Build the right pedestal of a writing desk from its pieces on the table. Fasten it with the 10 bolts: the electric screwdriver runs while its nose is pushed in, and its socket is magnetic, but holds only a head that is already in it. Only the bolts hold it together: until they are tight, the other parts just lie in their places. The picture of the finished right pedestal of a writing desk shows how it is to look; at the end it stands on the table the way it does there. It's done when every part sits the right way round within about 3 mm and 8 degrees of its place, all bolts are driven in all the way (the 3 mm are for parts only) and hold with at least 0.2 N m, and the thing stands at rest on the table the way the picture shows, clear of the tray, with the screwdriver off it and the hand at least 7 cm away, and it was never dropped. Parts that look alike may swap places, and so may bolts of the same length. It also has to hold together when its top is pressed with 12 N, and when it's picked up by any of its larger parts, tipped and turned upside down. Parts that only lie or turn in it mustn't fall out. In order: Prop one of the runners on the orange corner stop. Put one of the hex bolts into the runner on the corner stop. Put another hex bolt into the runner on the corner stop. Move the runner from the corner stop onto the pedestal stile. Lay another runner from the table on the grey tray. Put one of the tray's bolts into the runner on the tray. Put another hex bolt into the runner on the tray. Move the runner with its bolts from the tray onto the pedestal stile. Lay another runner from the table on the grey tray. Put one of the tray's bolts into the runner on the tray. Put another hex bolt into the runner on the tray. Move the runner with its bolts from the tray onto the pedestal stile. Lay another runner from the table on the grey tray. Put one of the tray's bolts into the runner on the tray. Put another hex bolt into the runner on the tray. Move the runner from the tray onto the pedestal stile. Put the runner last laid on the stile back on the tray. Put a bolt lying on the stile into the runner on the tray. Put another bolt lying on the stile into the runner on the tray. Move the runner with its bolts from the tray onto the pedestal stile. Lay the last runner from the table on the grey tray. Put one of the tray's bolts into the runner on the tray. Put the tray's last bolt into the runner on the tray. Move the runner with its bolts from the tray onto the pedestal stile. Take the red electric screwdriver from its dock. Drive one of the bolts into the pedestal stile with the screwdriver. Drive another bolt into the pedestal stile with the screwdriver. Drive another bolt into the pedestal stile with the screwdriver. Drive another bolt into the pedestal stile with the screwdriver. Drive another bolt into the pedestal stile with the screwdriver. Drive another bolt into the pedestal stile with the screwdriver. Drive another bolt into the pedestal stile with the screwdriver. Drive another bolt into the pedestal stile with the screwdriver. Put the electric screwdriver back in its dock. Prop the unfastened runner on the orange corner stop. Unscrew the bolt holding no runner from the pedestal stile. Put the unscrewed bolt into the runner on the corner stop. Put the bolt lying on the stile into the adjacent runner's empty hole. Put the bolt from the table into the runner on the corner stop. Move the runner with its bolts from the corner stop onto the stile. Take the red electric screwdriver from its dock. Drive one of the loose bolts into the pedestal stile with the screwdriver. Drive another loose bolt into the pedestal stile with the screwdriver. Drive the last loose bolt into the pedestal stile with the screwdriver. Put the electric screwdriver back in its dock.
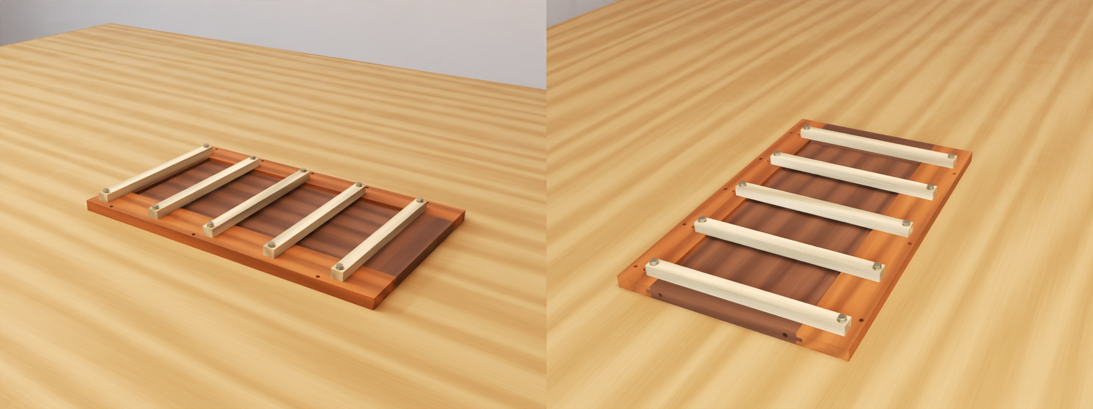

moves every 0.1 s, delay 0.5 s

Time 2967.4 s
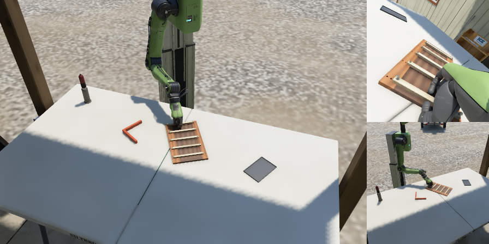C540 R497794593506600493511492401011t518528607i518563608m506544567r490542559e455742686

R501490500m500500502
hold
hold
R500501500
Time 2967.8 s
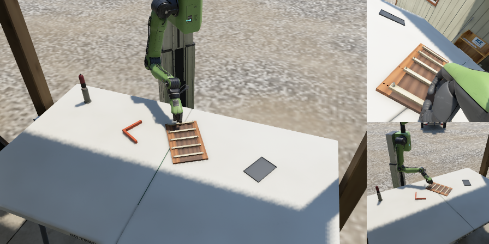C540 R497784593504600492510492401007t518531606i518562607m506543572r490540564e454742685

hold
hold
hold
hold
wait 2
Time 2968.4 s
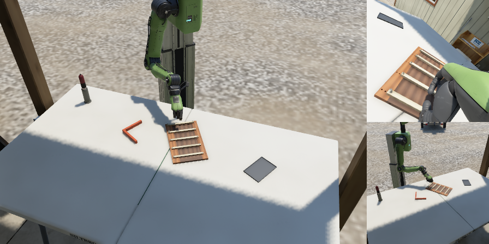C540 R497781593504600492510492401008t518530607i518563608m506543574r490540566e454741685

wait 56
Rt504502501i499505503m500500502
Rt520510504i497527510m499502519r500499509
Rt539526499i502554505m497534548r498511537
Rt544542487i515570485m498587541r492555553
Rt533547474i517550480m500604506r488597526
Rt513532480i510525482m502574480r489594489
Rt499517489i506508491
Rt496506497i503505494m501511488
Rt498503499m500507492r500505494
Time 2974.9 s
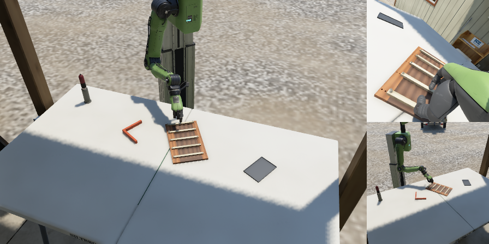C540 R497781593504600492510492401021t548546610i517605618m504558613r489543592e454741685

hold
hold
hold
hold
